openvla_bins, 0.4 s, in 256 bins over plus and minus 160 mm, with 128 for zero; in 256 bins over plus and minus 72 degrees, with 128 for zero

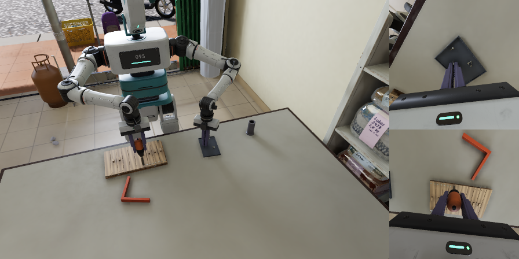R -262 91 1193, 2 75 66, -96 21 -21, 38. L 59 77 1398, -2 80 60, 92 25 -30, 4. Base. Camera 1761, -2 -75 -66

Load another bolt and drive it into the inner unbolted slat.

128 128 128 128 128 128 55 128 130 128 128 128 128 0 128 128 128
